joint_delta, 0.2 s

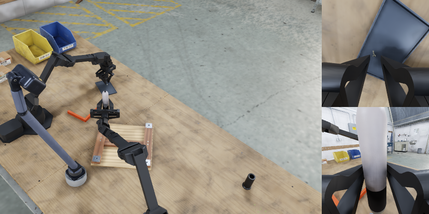R joints 74 38 78 -132 38 -43, 335 161 202, 68 73 2, 73 -68 1, 32. L joints 3 39 68 0 73 99, 580 439 30, 0 0 -100, -99 -10 0, 20. Camera -453 -778 1339, 59 43 -69, 66 -74 10

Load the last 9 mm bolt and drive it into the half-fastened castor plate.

R500500500500500500489 L502501497500502309499
